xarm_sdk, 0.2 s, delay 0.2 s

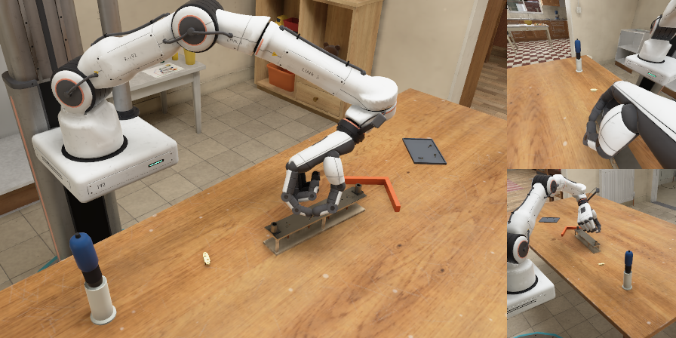R 655 205 100, 38 -36 -85, -72 -69 -4, 0, tips 25 56 154, 27 77 156, 9 62 97, -14 58 86, -30 57 78. Base. Camera 1120 -405 717, -61 57 -55, 68 74 1
arm.set_servo_cartesian([654.7, 205.0, 99.7, -177.5, -31.4, -47.7])
arm.set_gripper_position(0)
arm.move_thumb(25.0, 56.2, 154.2)
arm.move_index(26.6, 76.5, 156.0)
arm.move_middle(9.0, 62.2, 97.3)
arm.move_ring(-13.8, 58.4, 86.4)
arm.move_little(-30.3, 57.3, 78.1)
base.move(0.0, 0.0, 0.0)

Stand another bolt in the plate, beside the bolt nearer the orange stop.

arm.set_servo_cartesian([649.3, 214.7, 102.7, -181.3, -28.1, -32.5])
arm.move_thumb(24.5, 57.3, 153.3)
arm.move_index(26.6, 76.1, 155.2)
arm.move_middle(8.9, 62.0, 97.9)
arm.move_ring(-14.0, 58.4, 86.4)
arm.move_little(-30.4, 57.3, 77.9)
base.move(0.0, -0.3, 0.0)
